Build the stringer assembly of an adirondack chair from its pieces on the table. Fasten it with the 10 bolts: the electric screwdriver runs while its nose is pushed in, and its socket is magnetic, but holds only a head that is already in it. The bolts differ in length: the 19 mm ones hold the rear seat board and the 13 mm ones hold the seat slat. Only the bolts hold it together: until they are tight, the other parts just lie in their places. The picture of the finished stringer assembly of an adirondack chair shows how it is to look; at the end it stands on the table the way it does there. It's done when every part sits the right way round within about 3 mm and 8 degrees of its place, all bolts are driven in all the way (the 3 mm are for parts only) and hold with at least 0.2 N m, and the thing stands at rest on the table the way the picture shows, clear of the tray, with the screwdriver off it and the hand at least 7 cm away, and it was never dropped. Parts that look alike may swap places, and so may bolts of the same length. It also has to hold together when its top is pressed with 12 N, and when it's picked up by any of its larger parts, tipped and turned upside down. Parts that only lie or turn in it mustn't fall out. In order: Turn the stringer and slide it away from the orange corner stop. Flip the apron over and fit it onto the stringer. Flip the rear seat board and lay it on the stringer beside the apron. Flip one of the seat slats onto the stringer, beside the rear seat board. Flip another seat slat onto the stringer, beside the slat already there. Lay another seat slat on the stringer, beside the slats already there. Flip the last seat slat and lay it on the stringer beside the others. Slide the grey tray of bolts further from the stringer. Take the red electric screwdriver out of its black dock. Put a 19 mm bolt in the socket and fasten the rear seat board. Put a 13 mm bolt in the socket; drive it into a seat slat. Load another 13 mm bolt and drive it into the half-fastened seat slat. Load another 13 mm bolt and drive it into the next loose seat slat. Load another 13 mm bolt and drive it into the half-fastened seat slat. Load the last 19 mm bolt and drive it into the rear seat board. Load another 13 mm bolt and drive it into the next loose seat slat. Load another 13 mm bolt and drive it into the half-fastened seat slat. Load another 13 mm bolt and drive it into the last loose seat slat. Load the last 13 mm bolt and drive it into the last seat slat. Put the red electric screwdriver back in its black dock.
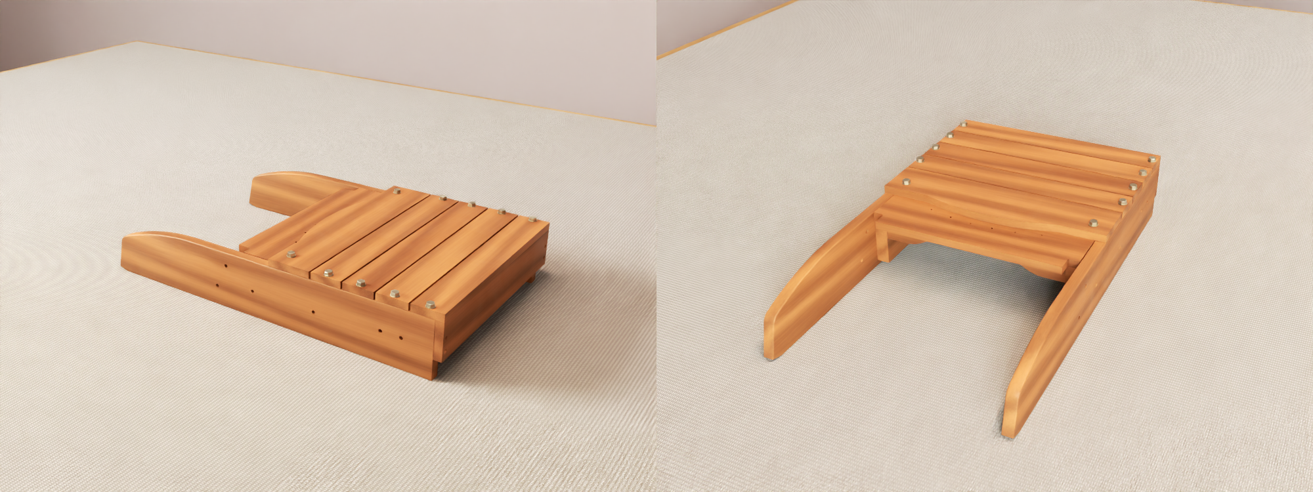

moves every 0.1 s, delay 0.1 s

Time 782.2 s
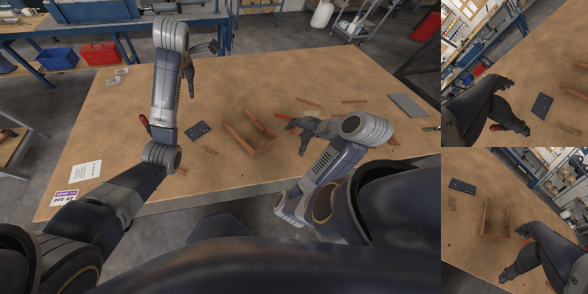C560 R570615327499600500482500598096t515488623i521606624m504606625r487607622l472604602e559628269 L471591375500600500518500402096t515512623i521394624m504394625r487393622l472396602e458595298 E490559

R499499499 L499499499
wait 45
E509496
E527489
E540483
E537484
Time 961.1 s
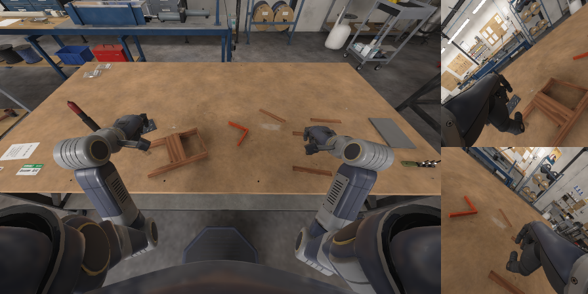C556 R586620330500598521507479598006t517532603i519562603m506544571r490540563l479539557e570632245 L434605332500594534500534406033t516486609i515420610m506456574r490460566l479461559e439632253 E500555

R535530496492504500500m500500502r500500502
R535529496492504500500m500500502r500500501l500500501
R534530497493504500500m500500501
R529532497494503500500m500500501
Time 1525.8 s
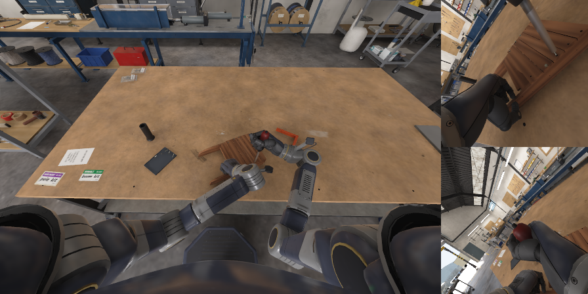C555 R526615334403497476476493597000t535565602i520539568m505537568r490532563l478531560e550633251 L511663322484599495532500405001t518465606i518441608m506457574r490460566l479461560e462630260 E500555

R499502499m500506490
R499501499i501508488
R499501499r500509492
hold
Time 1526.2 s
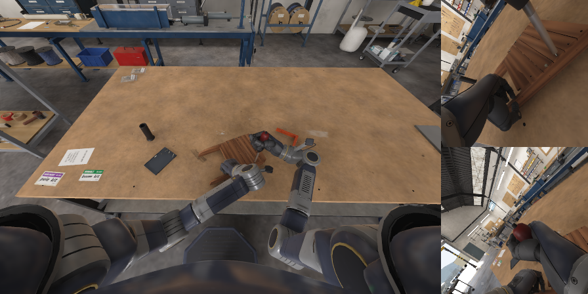C555 R526616334403497476476493597000t535565602i520539568m505537568r490532563l478531560e550633251 L511663322484599495532500405001t518465606i518441608m506457574r490460566l479461560e462630260 E500555

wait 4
Rm501506490
R499500499i502508488
R499501499l500508488
R499502499l499510488
R499503498
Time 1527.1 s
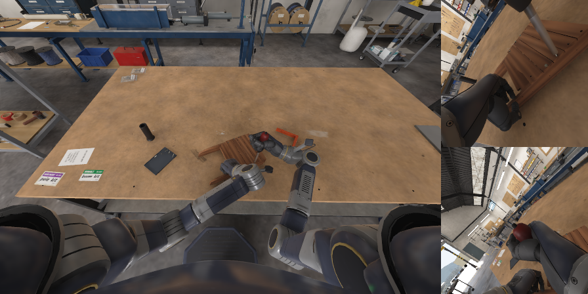C555 R526617334403497476476493597000t535565602i520538568m506537568r491532563l478531560e550633251 L511663322484599495532500405001t518465606i518441608m506457574r490460566l479461560e462630260 E500555

R499503498m500506490r499509492
R499502499
R499502499
R499503499i501508488r498509491
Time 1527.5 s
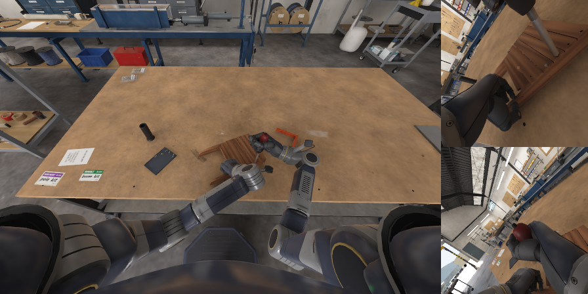C555 R526618333403498476476493597000t535565602i521539568m506537568r491532564l478531561e550633251 L511663322484599495532500405001t518465606i518441608m506457574r490460566l479461560e462630260 E500555

Rm499506490
R500503500
R500503500
Rl499510487
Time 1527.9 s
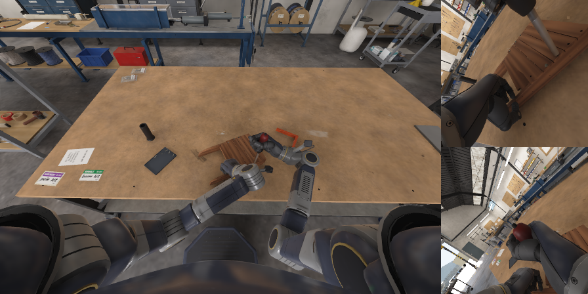C555 R526618334403498476476493597000t535565602i520539568m505537568r491532563l478531561e550633251 L511663322484599495532500405001t518465606i518441608m506457574r490460566l479461560e462630261 E500555

hold
R500503499i500508488
hold
hold
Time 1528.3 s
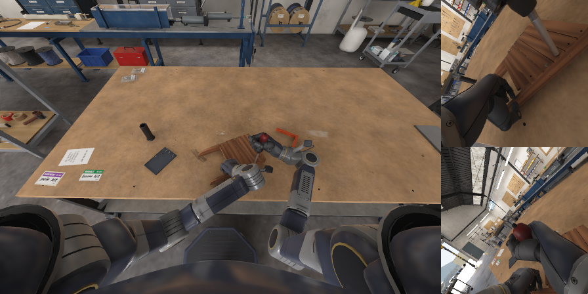C555 R526618334403498476476493597000t535565602i520539568m505537568r490532563l478531560e551633251 L511663322484599495532500405001t518465606i518441608m506457574r490460566l479461560e462630261 E500555

hold
R500503500r499509492
Rm500506490
hold
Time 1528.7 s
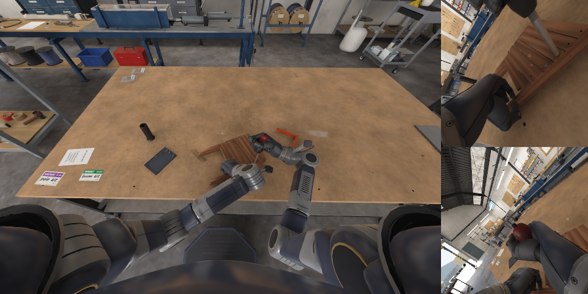C555 R526618334403498476476493597000t535565602i520539568m505537568r490532563l478531560e551633251 L511663322484599495532500405001t518465606i518441608m506457574r490460566l479461560e462630261 E500555

hold
R500503499
Ri501508488
hold
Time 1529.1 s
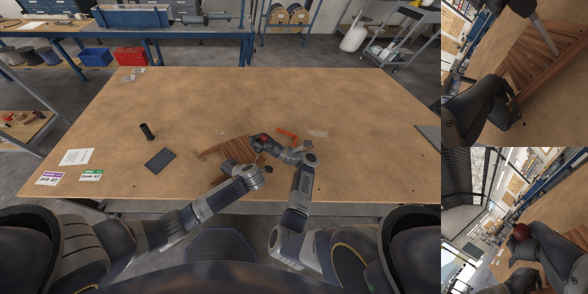C555 R526619334403498476476493597000t535565602i520539568m505537568r491532564l478531560e551633251 L511663322484599495532500405001t518465606i518441608m506457574r490460566l479461560e462630261 E500555

hold
R500503500
Rr500509491
hold
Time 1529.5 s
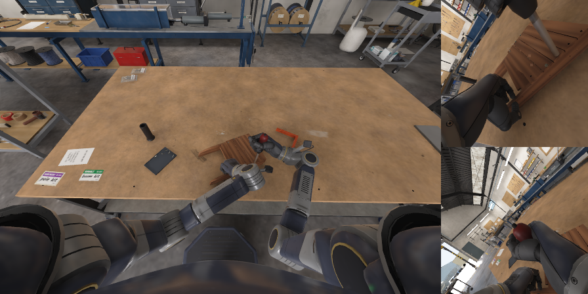C555 R526619334403498476476493597000t535565602i520539568m505537568r491532564l478531560e551633251 L511663322484599495532500405001t518465606i518441608m506457574r490460566l479461560e462630261 E500555

R500503499t499502498
hold
hold
Rl500511487
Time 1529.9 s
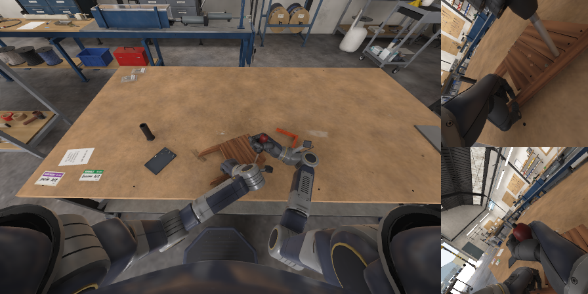C555 R526619334403498476476493597000t535565601i520539568m505537568r491532563l478531560e551633251 L511663322484599495532500405001t518465606i518441608m506457574r490460566l479461560e462630261 E500555

Ri502507488r499509492
R500503500
Rt499503499
R500503499l499510487
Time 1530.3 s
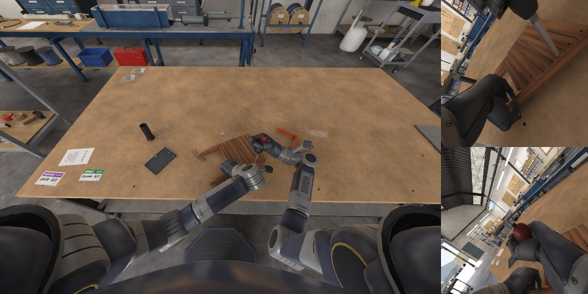C555 R526619334403498476476493597000t535565601i521538568m505537568r491532563l479531561e551633251 L511663322484599495532500405001t518465606i518441608m506457574r490460566l479461560e462630261 E500555

Ri501508488r498509491
Rt499503499
hold
hold
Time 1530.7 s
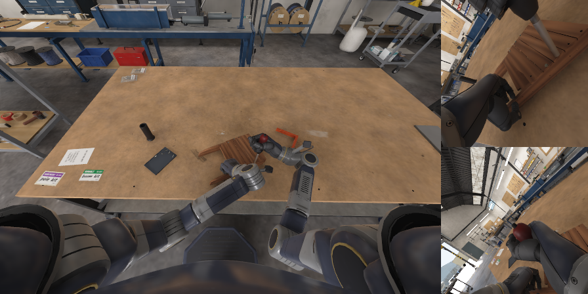C555 R526619334403498476476493597000t535565602i521538568m505537568r491532563l479531560e551633251 L511663322484599495532500405001t518465606i518441608m506457574r490460566l479461560e462630261 E500555

R500503500i500508488
hold
R500503499t499504497
Rl499510487
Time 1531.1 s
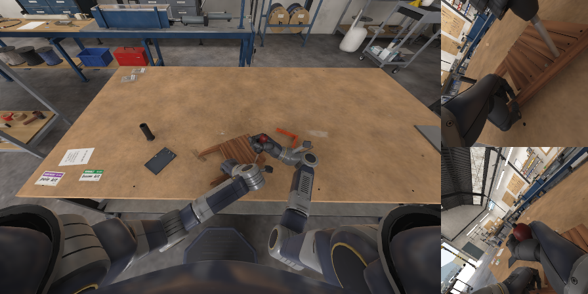C555 R526620334403498476476493597000t535565603i520539568m505537568r491532563l478531560e551633251 L511663322484599495532500405001t518465606i518441608m506457574r490460566l479461560e462630261 E500555

hold
Rr499510492
hold
hold
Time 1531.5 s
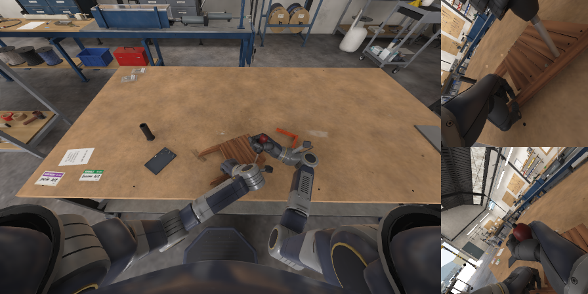C555 R526620334403498476476493597000t535565602i520538568m505537567r491532563l478531560e551633251 L511663322484599495532500405001t518465606i518441608m506457574r490460566l479461560e462630261 E500555

hold
hold
Re507501496
Ri501508488m500507491 L499499500
R501502500 L496496499
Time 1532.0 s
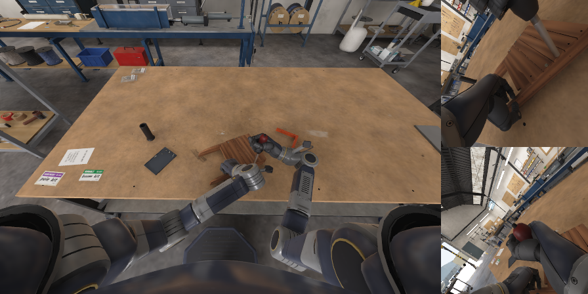C555 R526620334403499476476493597000t535565602i520538568m505537567r491532563l478531560e552633251 L511663322484599495532500405001t518465606i518441608m506457574r490460566l479461560e462630261 E500555

R501501500 L492493499
R502500500499500502500 L486489500
R504498502499500503500 L480485501
R508497504498500506500 L473484502500501499500
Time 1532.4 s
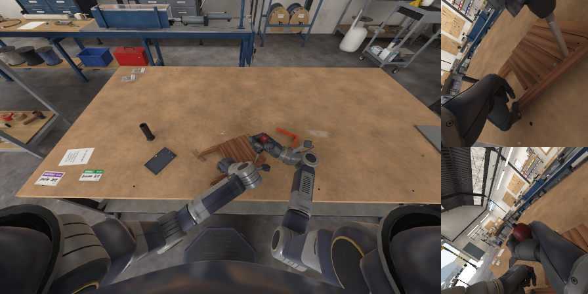C555 R526619334403497476476493597000t535565602i520539568m506537568r491532563l478531560e552633251 L506659323484599495532500405001t518465606i518441608m506457574r490460566l479461560e460630260 E500555

R513497505496500509500 L467487505500502499500
R515498506496500510500 L461492510500502499500
R516498506496500511500m500506490 L457497513500503499500
R517499506496500511500 L454499515501504498500
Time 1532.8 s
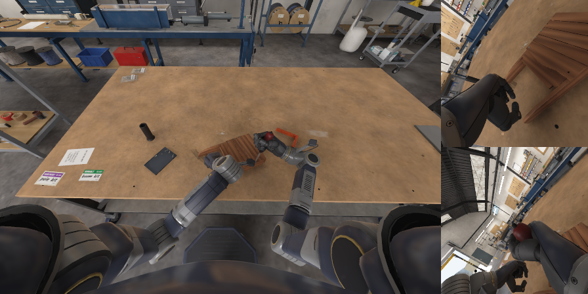C555 R532617336404483476476496597000t535565602i520539568m506537568r491532564l478531560e553633254 L491654326486599495529499404001t518465606i518441608m506457574r490460566l479461560e454632254 E500555

R517500506496500511500 L453500516501504498500
R516500506496500511500 L453501516501503498500
R514501505496500509500 L454501516501503498500
R509501503497501506500 L453500516501504498500
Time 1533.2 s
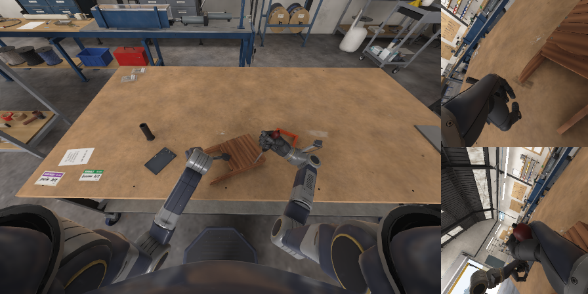C555 R539616340408467478477499597000t535565602i520538568m506537568r491532564l478531560e554632258 L471654333489599496523499403001t518465606i518441608m506457574r490460566l479461560e449633246 E500555

R504501501499500503500 L453500516501504498500
R502499500 L453501515500504498500
R500495499 L453501516500504498500
R496490497502500498500 L453500516501503498500
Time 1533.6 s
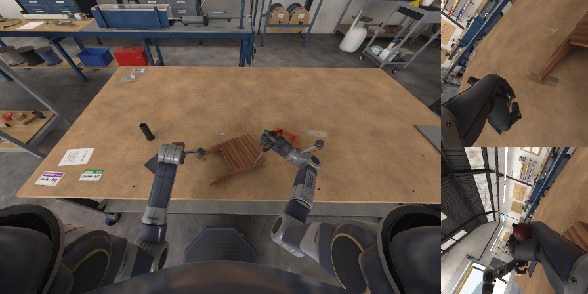C555 R541615340410463479477500597000t535565602i520538568m506537568r491532563l478531560e554632259 L450655340492600497517498402001t518465606i518441608m506457574r490460566l479461560e448633244 E500555

R490485495503500494500 L454500515501503498500
R483483492505500489500i502508488 L453500515501504498500
R478483489506500485500 L453500516501504498500
R476483489507500484500 L453500516501504498500
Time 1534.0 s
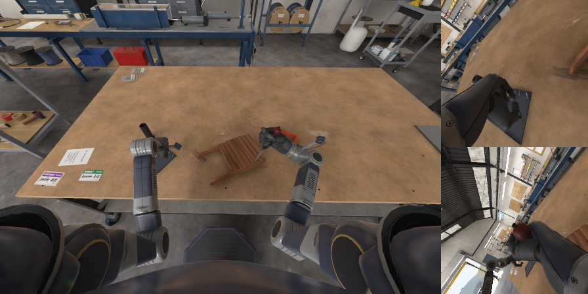C555 R535610338406475477477497597000t535565602i520538568m506537568r491532563l478531560e553632256 L430655347495600498512498401001t518465606i518441608m506457574r490460566l479461560e448633250 E500555

R478484490507500485500 L453500516501504499500
R483487491505500488500 L453500515501503499500
R489491494503500492500i501508488r500509491 L455500515501503498500
R494495497 L458500514501503498500
